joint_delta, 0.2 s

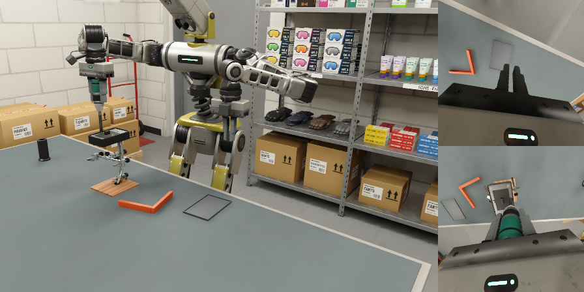R joints 101 24 -87 76 -82 100 -127, 513 -109 324, 1 0 -100, 0 -100 0, 34. L joints 58 66 -48 111 -98 106 -141, 399 330 233, 0 1 -100, 0 100 1, 10. Torso joints 432. Base. Camera 1419 835 595, -83 -44 -33, -48 88 2

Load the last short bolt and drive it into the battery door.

R501497499498499501501466 L500500500500500500500501
